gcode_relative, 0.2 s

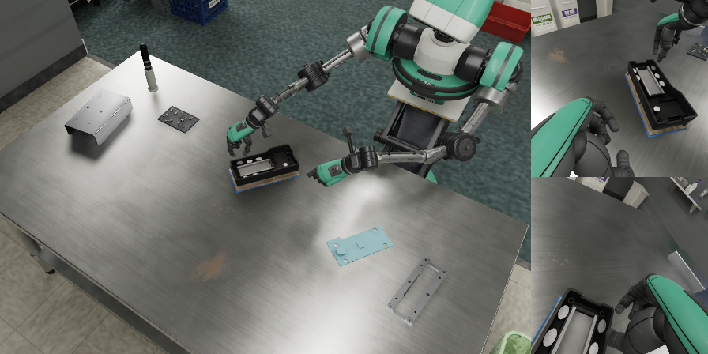R 644 -457 110, 1 0 -100, 69 -73 1, 13, tips 15 27 124, 15 67 126, 6 43 74, -10 40 66, -22 39 59. L 564 -168 123, -43 -43 -79, -82 55 15, 16, tips 17 -25 107, 17 -69 108, 6 -43 74, -9 -40 66, -22 -39 60. Base. Camera 1529 248 1349, -53 -35 -77, -55 83 -1

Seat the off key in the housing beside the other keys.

T1 G91 G1 X0.3 Y-0.1 Z-0.5 A0.0 B0.0 C0.0 S14.1
T1 M100 (thumb) 0.0 -1.1 0.0
T1 M100 (index) 0.1 1.4 0.0
T2 G91 G1 X0.0 Y0.0 Z0.0 A0.0 B0.0 C0.0 S15.9
